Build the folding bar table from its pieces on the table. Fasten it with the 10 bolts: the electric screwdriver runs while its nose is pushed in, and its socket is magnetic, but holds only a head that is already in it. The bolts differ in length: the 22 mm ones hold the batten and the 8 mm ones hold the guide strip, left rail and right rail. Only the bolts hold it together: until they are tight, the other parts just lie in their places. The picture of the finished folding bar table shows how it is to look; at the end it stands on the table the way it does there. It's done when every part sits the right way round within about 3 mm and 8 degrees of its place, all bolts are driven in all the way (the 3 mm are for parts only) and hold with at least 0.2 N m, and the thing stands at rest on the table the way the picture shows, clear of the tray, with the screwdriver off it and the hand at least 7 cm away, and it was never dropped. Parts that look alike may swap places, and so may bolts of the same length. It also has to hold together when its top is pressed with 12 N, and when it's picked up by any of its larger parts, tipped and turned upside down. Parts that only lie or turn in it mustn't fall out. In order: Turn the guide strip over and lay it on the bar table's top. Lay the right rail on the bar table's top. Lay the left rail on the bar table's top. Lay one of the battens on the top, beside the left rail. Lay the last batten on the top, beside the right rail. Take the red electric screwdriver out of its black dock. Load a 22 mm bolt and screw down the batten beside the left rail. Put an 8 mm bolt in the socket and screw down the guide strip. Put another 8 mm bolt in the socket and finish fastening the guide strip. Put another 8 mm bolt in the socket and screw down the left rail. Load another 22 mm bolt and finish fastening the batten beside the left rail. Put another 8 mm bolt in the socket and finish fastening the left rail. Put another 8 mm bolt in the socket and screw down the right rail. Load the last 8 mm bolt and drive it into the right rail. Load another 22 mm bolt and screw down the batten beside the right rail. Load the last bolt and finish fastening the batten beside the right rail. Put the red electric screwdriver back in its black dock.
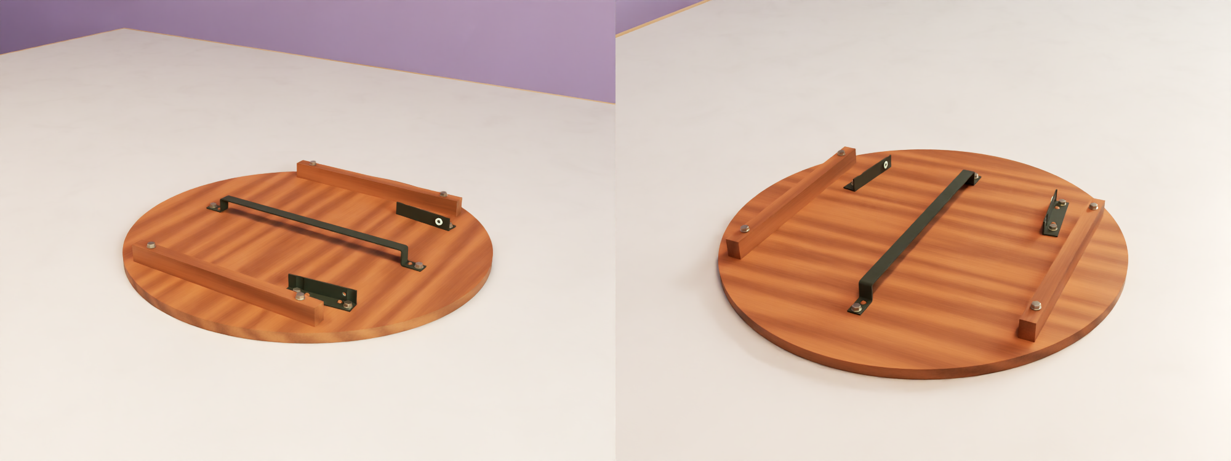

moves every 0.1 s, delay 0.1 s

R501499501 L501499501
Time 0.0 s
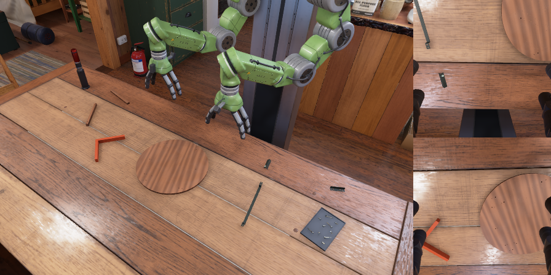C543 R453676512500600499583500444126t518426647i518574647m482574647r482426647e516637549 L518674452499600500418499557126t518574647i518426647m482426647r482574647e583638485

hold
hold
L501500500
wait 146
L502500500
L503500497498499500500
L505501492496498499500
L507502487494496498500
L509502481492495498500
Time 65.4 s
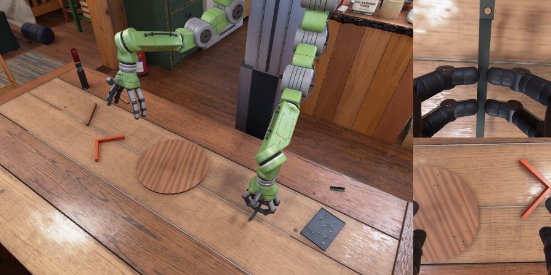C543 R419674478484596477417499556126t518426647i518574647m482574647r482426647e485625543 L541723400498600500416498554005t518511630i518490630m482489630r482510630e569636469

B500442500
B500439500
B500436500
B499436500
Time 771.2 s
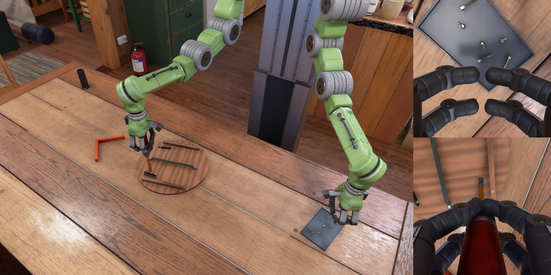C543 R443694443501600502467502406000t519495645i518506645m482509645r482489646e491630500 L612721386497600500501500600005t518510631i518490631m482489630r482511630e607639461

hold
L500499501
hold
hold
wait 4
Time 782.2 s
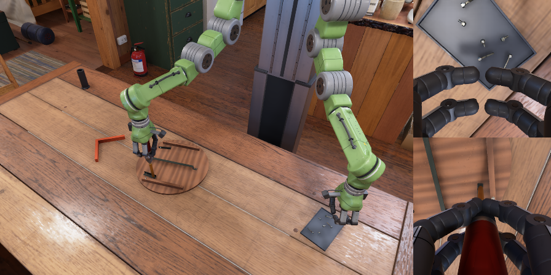C543 R445701442501600502467502406000t519495645i518506645m482509645r482489646e492633500 L612721386498600500501500600005t518510631i518490631m482489630r482511630e607639461

R500503501
R500504502
hold
hold
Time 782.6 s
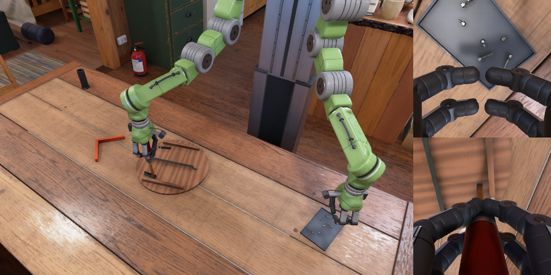C543 R445701442501600502467502406000t519495645i518506645m482509645r482489646e491633500 L612721386498600500501500600005t518510631i518490631m482489630r482511630e607639461

R501503502
hold
hold
hold
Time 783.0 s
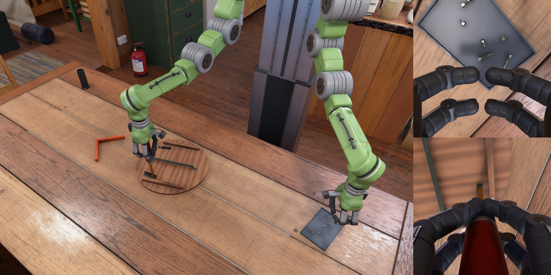C543 R445701442501600502467502406000t519495645i518506645m482509645r482489646e491633500 L612721386498600500501500600005t518510631i518490631m482489630r482511630e607639461

hold
hold
hold
R501503502
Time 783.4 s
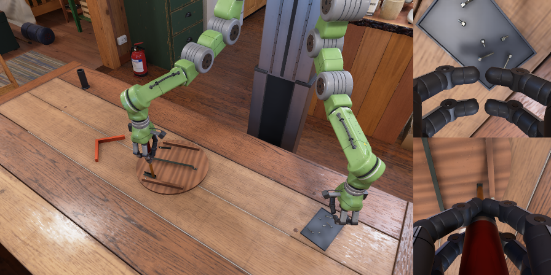C543 R445701442501600502467502406000t519495645i518506645m482509645r482489646e491633500 L612721386498600500501500600005t518510631i518490631m482489630r482511630e607639461

hold
hold
hold
hold
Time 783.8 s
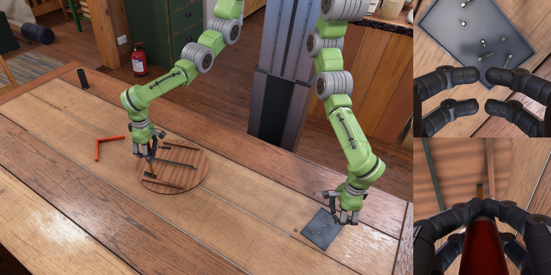C543 R445701442501600502467502406000t519495645i518506645m482509645r482489646e491633500 L612721386498600500501500600005t518510631i518490631m482489630r482511630e607639461

R501503502
R501503502501500500500
hold
R500503502
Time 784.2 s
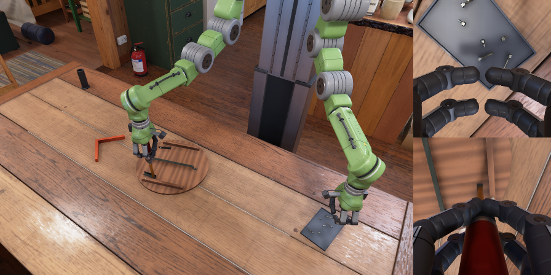C543 R445701442500600503467502406000t519495645i518506645m482509645r482489646e491633499 L612721386498600500501500600005t518510631i518490631m482489630r482511630e607639461

hold
hold
R501504503
hold
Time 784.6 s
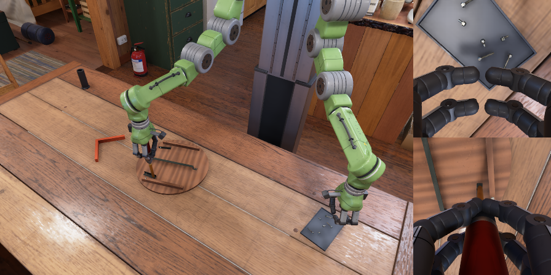C543 R444702442500600503467502406000t519495645i518506645m482509645r482489646e491633499 L612721386498600500501500600005t518510631i518490631m482489630r482511630e607639461

hold
hold
hold
R501504502
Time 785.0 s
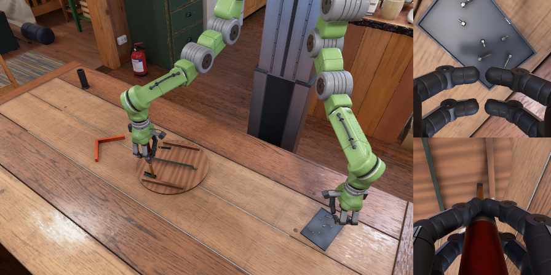C543 R444702442500600502467502406000t519495645i518506645m482509645r482489646e491633499 L612721386498600500501500600005t518510631i518490631m482489630r482511630e607639461

hold
hold
hold
R501504503
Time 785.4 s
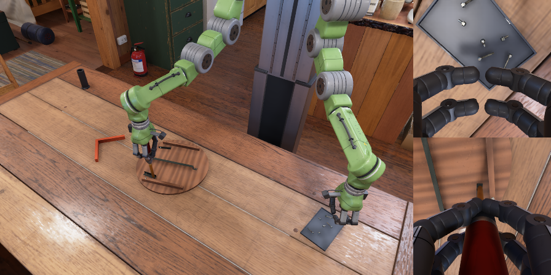C543 R444702442500600503467503406000t519495645i518506645m482509645r482489646e491633499 L612721386498600500501500600005t518510631i518490631m482489630r482511630e607639461

hold
hold
hold
hold
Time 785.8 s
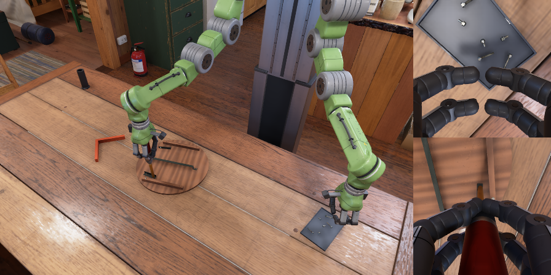C543 R445702442500600503467502406000t519495645i518506645m482509645r482490646e491633499 L612721386498600500501500600005t518510631i518490631m482489630r482511630e607639461

R501504502
hold
hold
hold
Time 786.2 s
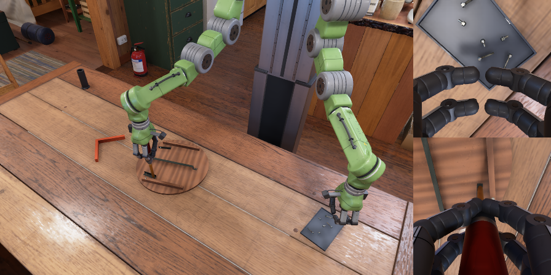C543 R445702442500600503467503406000t519495645i518506645m482509645r482489646e491633499 L612721386498600500501500600005t518510631i518490631m482489630r482511630e607639461

hold
hold
hold
hold
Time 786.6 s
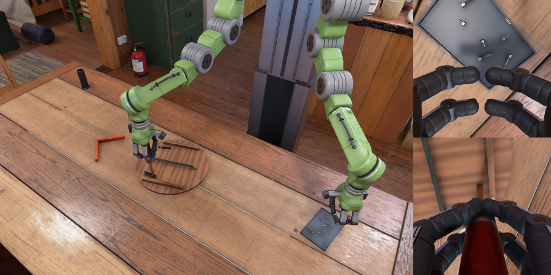C543 R445702442500600503467503406000t519495645i518506645m482509645r482489646e491633499 L612721386498600500501500600005t518510631i518490631m482489630r482511630e607639461

hold
hold
hold
R501502502
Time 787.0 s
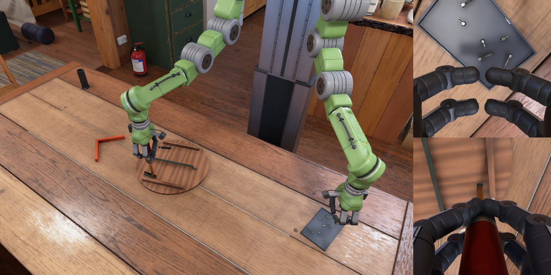C543 R445702442500600503467503406000t519495645i518506645m482509645r482489646e491633499 L612721386498600500501500600005t518510631i518490631m482489630r482511630e607639461

R502501502501500500500
R504500501502500502500
R507499498503500505500
R512500495505500508500
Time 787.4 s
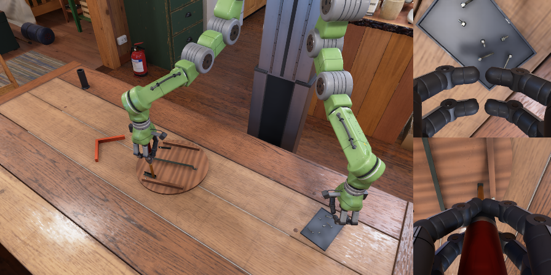C543 R445701442499600504467503406000t519495645i518506645m482509645r482489646e492633499 L612721386498600500501500600005t518510631i518490631m482489630r482511630e607639461

R515501493507500510500
R517502491508500512500
R517503490508500513500
R516504491507500512500
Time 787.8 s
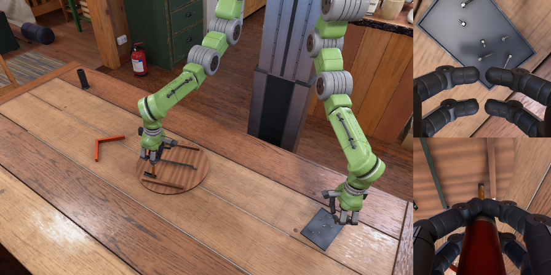C543 R451702438481597515466508406000t519495645i518506645m482509645r482489646e499634495 L612721386498600500501500600005t518510631i518490631m482489630r482511630e607639461

R514504492506500510500
R511502494505500508500
R508500496504500506500
R505497498502500504500
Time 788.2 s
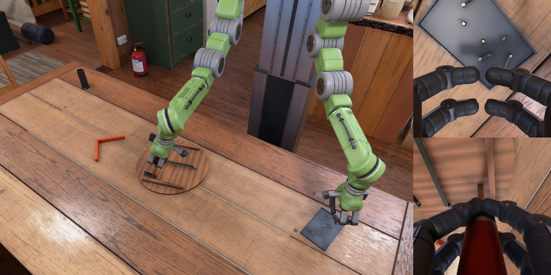C543 R456704435470592523465512407000t519495645i518506645m482509645r482489646e503633490 L612721386498600500501500600005t518510631i518490631m482489630r482511630e607639461

R502493500501500502500
R502491501
R501489501
R501490501
